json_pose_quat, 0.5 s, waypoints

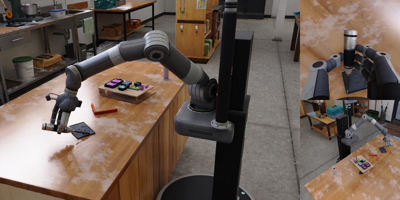R 668 359 72, 32 21 -92, 65 -76 5, 27, tips 0 -28 176, 30 23 178, 0 22 177, -30 22 177. Base. Camera -207 1396 751, 34 -86 -39, -93 -36 -2
{"arm": {"position": [0.668, 0.359, 0.072], "rotation": [0.044, -0.918, -0.344, -0.192], "gripper": 0.027, "thumb": [0.000, -0.028, 0.176], "index": [0.030, 0.023, 0.178], "middle": [0.000, 0.022, 0.177], "ring": [-0.030, 0.022, 0.177]}, "base": [0.000, 0.000, 0.000]}

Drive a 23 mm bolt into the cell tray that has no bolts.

{"arm": {"position": [0.663, 0.360, 0.072], "rotation": [-0.083, -0.915, -0.317, -0.236], "gripper": 0.012, "thumb": [0.000, -0.003, 0.166], "index": [0.030, 0.009, 0.173], "middle": [0.000, 0.009, 0.173], "ring": [-0.030, 0.007, 0.173]}}
